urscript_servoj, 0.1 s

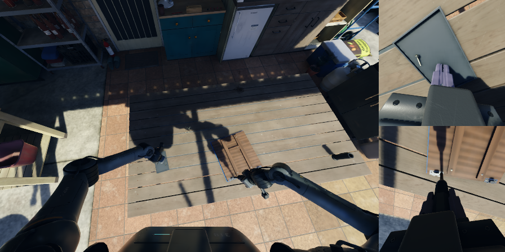R joints -5 68 -45 120 -55 -43 75, 201 -327 180, -1 0 -100, 63 -78 -1, 29. L joints 37 33 -95 72 -40 -29 -89, 328 215 15, 0 0 -100, 44 90 0, 2. Torso joints 736. Base. Head 0 69. Camera 216 0 1003, 36 0 -93, 0 -100 0
servoj([-0.0818, 1.1834, -0.7860, 2.0907, -0.9540, -0.7437, 1.3158]) # right
rq_move(176) # right
servoj([0.6490, 0.5702, -1.6639, 1.2556, -0.6943, -0.5089, -1.5451]) # left
rq_move(250) # left
set_torso([0.736])
set_base([0.000, 0.000, 0.0000])
set_head([0.0015, 1.1999])

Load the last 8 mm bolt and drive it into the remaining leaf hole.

servoj([-0.0870, 1.1817, -0.7889, 2.0852, -0.9365, -0.7466, 1.3032]) # right
rq_move(255) # right
servoj([0.6491, 0.5720, -1.6636, 1.2585, -0.6945, -0.5090, -1.5443]) # left
rq_move(255) # left
set_base([0.000, 0.000, 0.0001])
